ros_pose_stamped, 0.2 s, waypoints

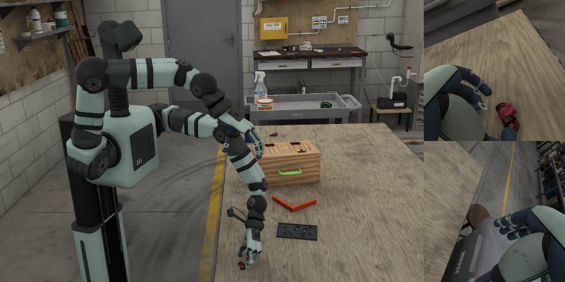R 530 -142 473, 0 0 -100, 100 0 0, 81, tips 13 -10 103, 18 89 104, 3 89 105, -11 90 102. L 476 -14 16, -35 -26 -90, -59 81 -1, 31, tips 13 -9 91, 13 -69 92, 5 -37 62, -9 -34 55. Base. Camera 871 -1142 892, -37 86 -34, 93 38 -5
right_pose: {position: {x: 0.5303, y: -0.1417, z: 0.4730}, orientation: {x: -0.707, y: -0.707, z: 0.000, w: 0.001}}
right_gripper: {position: 0.0806}
right_thumb: {thumb_x: 0.0126, thumb_y: -0.0103, thumb_z: 0.1033}
right_index: {index_x: 0.0177, index_y: 0.0890, index_z: 0.1043}
right_middle: {middle_x: 0.0033, middle_y: 0.0895, middle_z: 0.1053}
right_ring: {ring_x: -0.0105, ring_y: 0.0899, ring_z: 0.1022}
left_pose: {position: {x: 0.4764, y: -0.0144, z: 0.0159}, orientation: {x: 0.300, y: -0.927, z: 0.072, w: 0.212}}
left_gripper: {position: 0.0308}
left_thumb: {thumb_x: 0.0132, thumb_y: -0.0094, thumb_z: 0.0910}
left_index: {index_x: 0.0130, index_y: -0.0689, index_z: 0.0917}
left_middle: {middle_x: 0.0052, middle_y: -0.0367, middle_z: 0.0623}
left_ring: {ring_x: -0.0086, ring_y: -0.0341, ring_z: 0.0553}
base: {forward: 0.0000, left: 0.0000, turn_left: 0.000}

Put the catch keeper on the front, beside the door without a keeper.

right_pose: {position: {x: 0.5303, y: -0.1415, z: 0.4729}, orientation: {x: -0.707, y: -0.707, z: 0.001, w: 0.000}}
right_thumb: {thumb_x: 0.0125, thumb_y: -0.0102, thumb_z: 0.1033}
left_pose: {position: {x: 0.4726, y: -0.0161, z: 0.0050}, orientation: {x: 0.300, y: -0.927, z: 0.072, w: 0.212}}
left_gripper: {position: 0.0310}
left_thumb: {thumb_x: 0.0131, thumb_y: -0.0092, thumb_z: 0.0909}
left_index: {index_x: 0.0130, index_y: -0.0692, index_z: 0.0918}
left_middle: {middle_x: 0.0052, middle_y: -0.0367, middle_z: 0.0624}
left_ring: {ring_x: -0.0086, ring_y: -0.0341, ring_z: 0.0554}
base: {forward: 0.0000, left: -0.0002, turn_left: 0.000}
